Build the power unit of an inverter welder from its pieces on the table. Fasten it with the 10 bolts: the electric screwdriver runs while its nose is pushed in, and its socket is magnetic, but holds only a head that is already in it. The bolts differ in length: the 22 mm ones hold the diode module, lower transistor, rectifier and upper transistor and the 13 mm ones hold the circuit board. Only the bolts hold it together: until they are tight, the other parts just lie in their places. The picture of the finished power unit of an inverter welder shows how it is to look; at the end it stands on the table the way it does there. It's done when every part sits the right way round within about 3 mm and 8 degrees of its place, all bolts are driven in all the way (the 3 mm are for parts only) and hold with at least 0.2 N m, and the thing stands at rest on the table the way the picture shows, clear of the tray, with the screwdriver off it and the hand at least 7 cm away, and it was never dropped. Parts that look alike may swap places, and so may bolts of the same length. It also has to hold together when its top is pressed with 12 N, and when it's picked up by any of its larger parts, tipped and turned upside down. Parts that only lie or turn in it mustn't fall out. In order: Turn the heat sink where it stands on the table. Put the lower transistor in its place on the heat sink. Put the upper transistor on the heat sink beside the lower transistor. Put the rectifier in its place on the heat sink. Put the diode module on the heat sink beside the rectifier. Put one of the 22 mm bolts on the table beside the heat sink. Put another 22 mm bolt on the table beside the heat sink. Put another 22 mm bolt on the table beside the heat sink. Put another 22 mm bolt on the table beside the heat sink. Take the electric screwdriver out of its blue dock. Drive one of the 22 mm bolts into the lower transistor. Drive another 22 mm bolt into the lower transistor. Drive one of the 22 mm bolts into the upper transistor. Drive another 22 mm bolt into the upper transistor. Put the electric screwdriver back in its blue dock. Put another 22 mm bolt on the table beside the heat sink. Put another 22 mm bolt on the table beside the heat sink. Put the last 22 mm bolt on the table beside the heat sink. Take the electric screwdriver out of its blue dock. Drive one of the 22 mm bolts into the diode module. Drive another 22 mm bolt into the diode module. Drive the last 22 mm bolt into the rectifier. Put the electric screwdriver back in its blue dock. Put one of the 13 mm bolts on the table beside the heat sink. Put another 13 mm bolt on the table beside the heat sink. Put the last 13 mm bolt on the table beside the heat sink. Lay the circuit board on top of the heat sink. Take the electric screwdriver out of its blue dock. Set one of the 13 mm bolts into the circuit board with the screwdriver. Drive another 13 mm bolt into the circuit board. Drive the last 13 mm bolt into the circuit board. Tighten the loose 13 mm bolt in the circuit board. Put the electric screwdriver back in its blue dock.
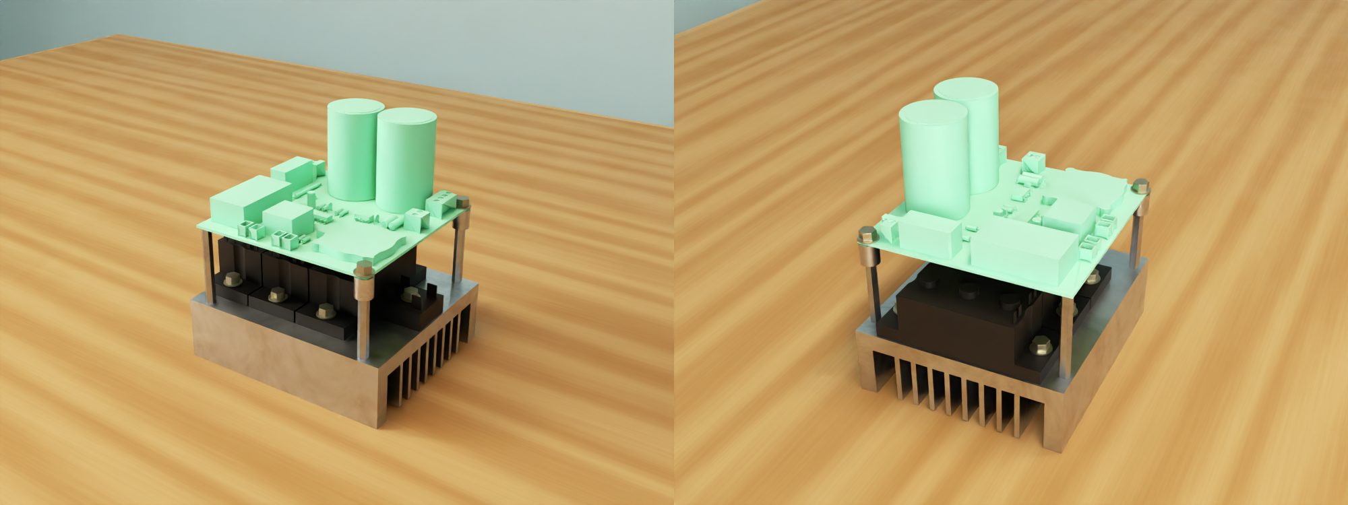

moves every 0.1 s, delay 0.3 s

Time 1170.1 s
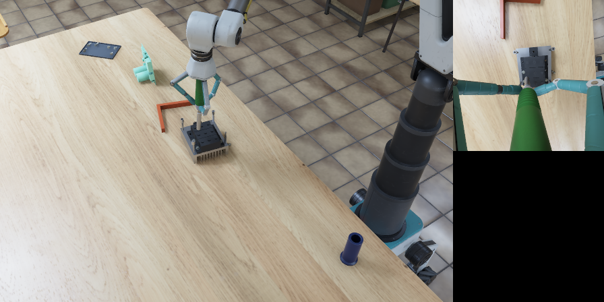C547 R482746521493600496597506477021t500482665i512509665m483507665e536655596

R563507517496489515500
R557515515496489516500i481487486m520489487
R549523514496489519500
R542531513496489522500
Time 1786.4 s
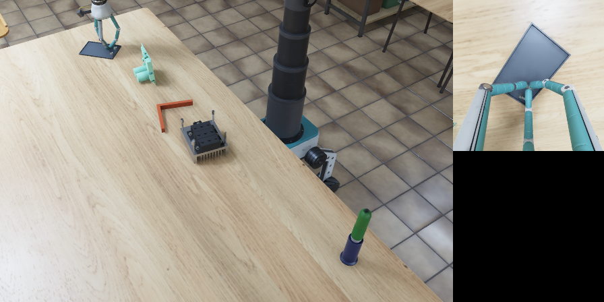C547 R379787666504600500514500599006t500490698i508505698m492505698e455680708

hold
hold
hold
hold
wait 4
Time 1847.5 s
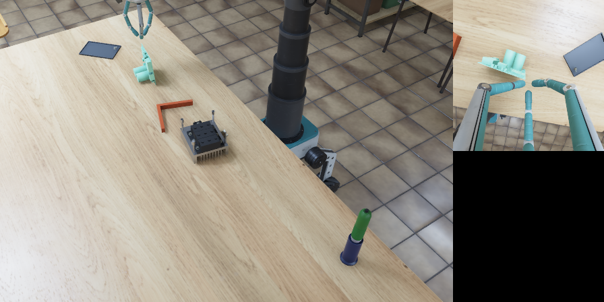C547 R420753637500600499480501598016t500486700i512507699m488507699e458672723

R468536537501519499500
R471538535501518499500
R475534531501516499500
R480529526500513500500
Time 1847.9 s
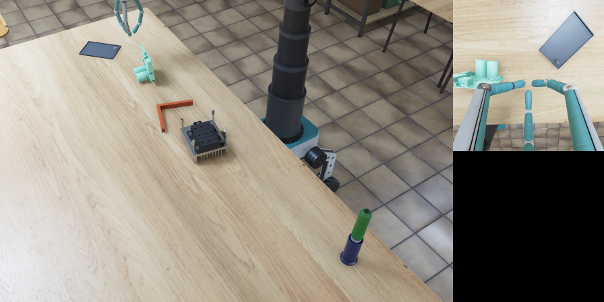C547 R407761652503600499505501600016t500486700i512507699m488507699e459671728

R485520518500509500500
R491512513500506501500
R495505506
hold
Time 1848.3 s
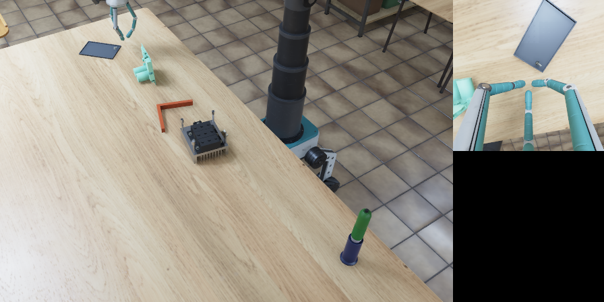C547 R397773663505600499524500597016t500486700i512507699m488507699e460674726

hold
hold
R502499500
hold
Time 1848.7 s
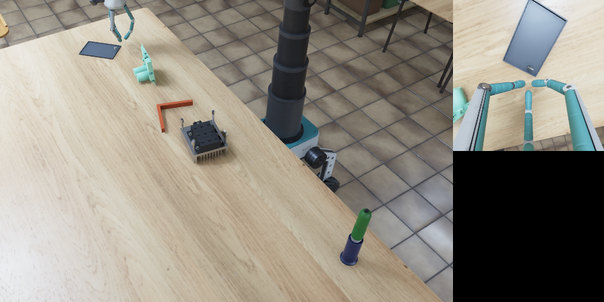C547 R394777666504600498529500596016t500486700i512507699m488507699e461675726

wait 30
R500499499
R496502498501501500500
R491506497
R485511496501502500500e493506478
R482514495500502500500
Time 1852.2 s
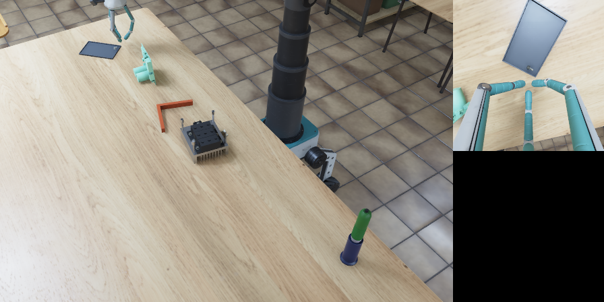C547 R394777666504600498529500596016t500486700i512507699m488507699e461675726

R484515496500502501500
R489514497
R495511499
R498507499
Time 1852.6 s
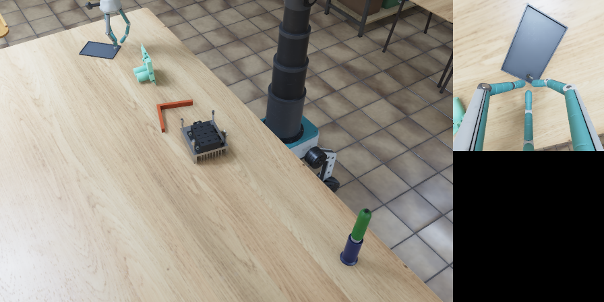C547 R389781665505600499531499595016t500486700i512507699m488507699e459677720

R500504500
R501502500
hold
hold
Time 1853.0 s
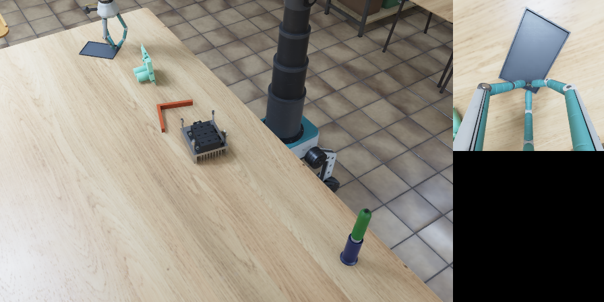C547 R387785664504600499532500595016t500486700i512507699m488507699e458679715

Rt500501500i499499500
hold
Rt500505498i494497498m506497498
Rt500505498i494497498m506496498
Rt500504499
Rt500502500
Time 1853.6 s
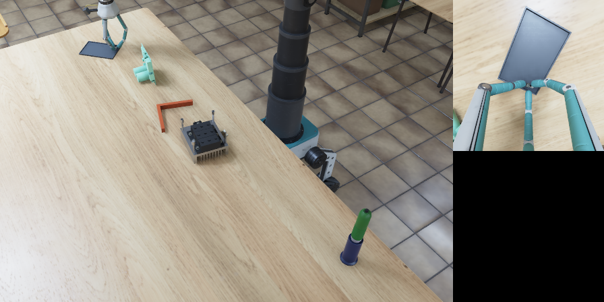C547 R386786664504600499532500595015t500487700i512506699m488507699e458680715

Rt500502500i498499500m502499500
R500499500
R499499500t500502500m502499500
R498499500i497498499
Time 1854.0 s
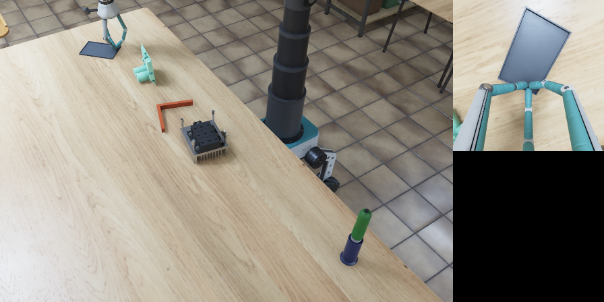C547 R386786664504600499532500595004t500491698i507504698m493504697e458680715

R497499500t500503499m503498499
R497499500
R497499501t500502500i499499500m502499500
R498500501
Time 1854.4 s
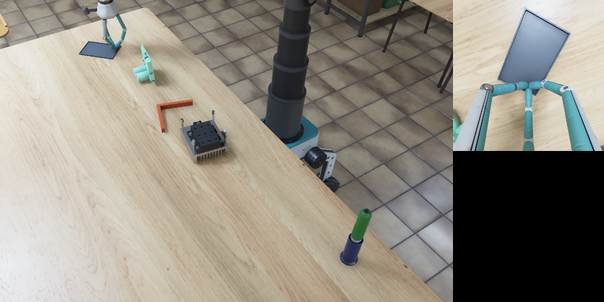C547 R386786665504600499532500595002t500492698i506504698m493504698e458680714

Rt500501500
R501501499m501499500
R502502499t500500499i500501500m500499500
R502503499t500500501i500501500
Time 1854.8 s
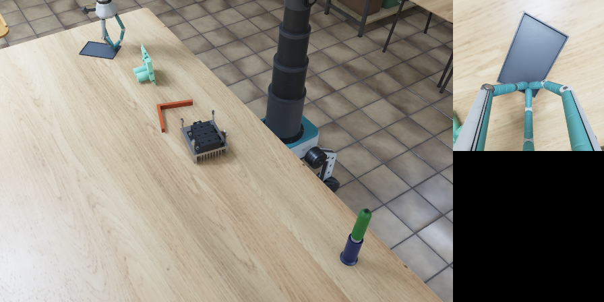C547 R384786665504600499532500595002t500493699i506503698m493504698e458680713

R502504500t500500501i500499500m501500500
Rt500499500i501500500m499500500
R502502501i501500500m499501500
Rt500499499i502501500m498501500
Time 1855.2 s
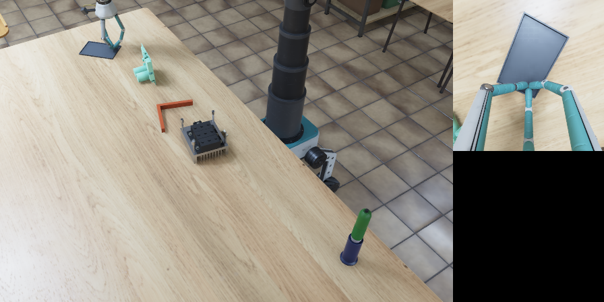C547 R384786665503600499532500595004t500491699i506505698m493505698e458680713

Rt500498500i502501500m498502500
Ri502501500m498501500
Rt500498500
R502499500m501500500
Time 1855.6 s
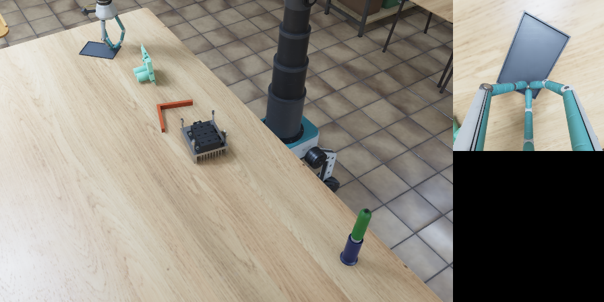C547 R384787665504600499532500595008t500489699i508505699m491506699e458681712

Rm501499500
hold
hold
Rt500500501i500500501m500499501
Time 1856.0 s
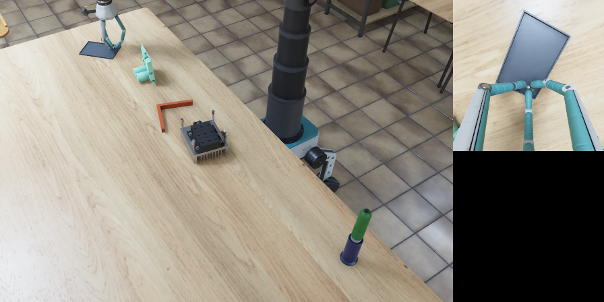C547 R384787665504600499532500595011t500488699i510506699m489507699e458681713

R501500500i499499500m501499500
Rt500503499i495497498m505497498
Rt500504499
hold
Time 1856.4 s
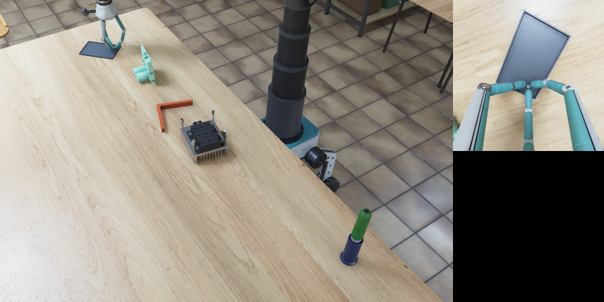C547 R384787665503600499532500595011t500488699i510506699m490506699e458681713

hold
hold
hold
hold
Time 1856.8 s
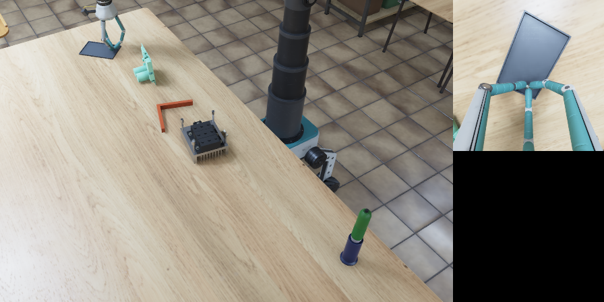C547 R384787665503600499532500595006t500489699i508505698m493505698e458681712

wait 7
Rm503498499
hold
Ri497497499
hold
hold
hold
Rt500503499
Rm502497500
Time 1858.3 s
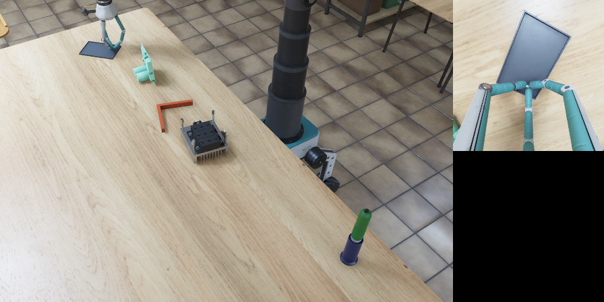C547 R384787665503600499532500595006t500489699i508504698m493504698e458681712

hold
hold
hold
Ri498498500m503498499
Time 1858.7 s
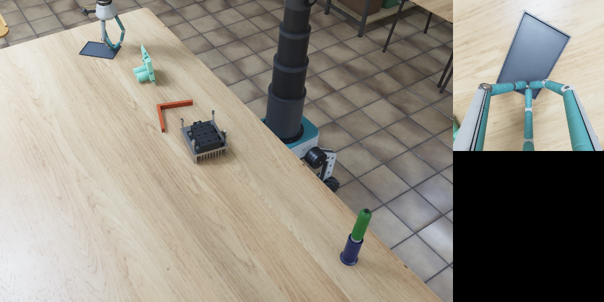C547 R384787665503600499532500595006t500489698i507504698m492504698e458681712

hold
hold
Ri497498499
hold
